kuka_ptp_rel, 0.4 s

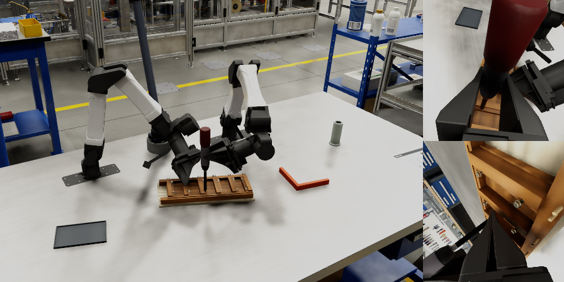R joints 65 9 133 3 136 -35, 326 -61 44, 82 6 -57, -57 12 -81, 0. L joints 21 29 90 51 22 99, 383 -13 172, -28 -88 -38, -95 31 -2, 29. Camera 1417 -640 873, -75 47 -48, 52 85 2

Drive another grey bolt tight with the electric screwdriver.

L: PTP_REL {A1 -0.22, A2 -0.02, A3 0.33, A4 -0.11, A5 -0.22, A6 -0.24}
L: GRIP(19.1)
